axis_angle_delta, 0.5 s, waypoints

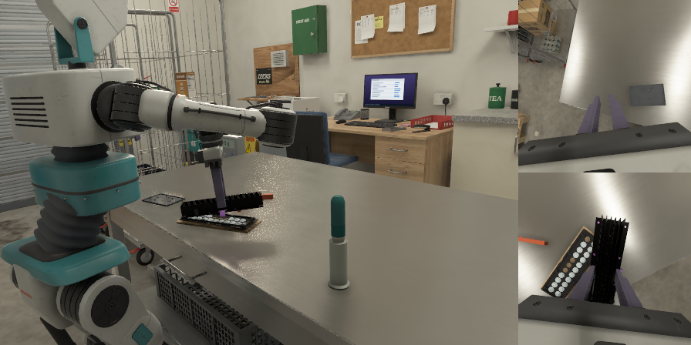R 331 -210 108, 4 -7 -100, -78 -63 2, 46. L 472 368 250, 30 23 -93, 8 -97 -21, 21. Base. Camera -490 -983 472, 77 59 -25, 59 -80 -6

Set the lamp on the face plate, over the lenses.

right position: -2.3 6.8 -2.0; rotation: 0.16 0.03 -0.99 28.7; gripper: 3.5
left position: 0.0 0.0 0.0; rotation: -0.65 -0.69 -0.33 0.1
base: 0.0 0.0 0.0
